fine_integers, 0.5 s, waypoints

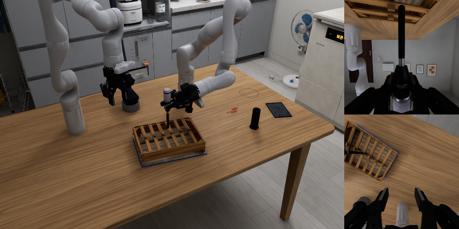R 408 -193 331, 0 0 -100, 35 -94 0, 56. L 420 21 242, 0 -98 -17, 100 0 0, 31. Camera 1466 -515 955, -74 39 -55, 48 88 -1
40798,-19312,33073,30901,5529,-5,5613,42027,2073,24227,13363,13383,-11229,3069

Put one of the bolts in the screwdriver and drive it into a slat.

41155,-13736,34304,31196,-3464,-30,5612,42019,2082,24273,13343,13393,-11204,0
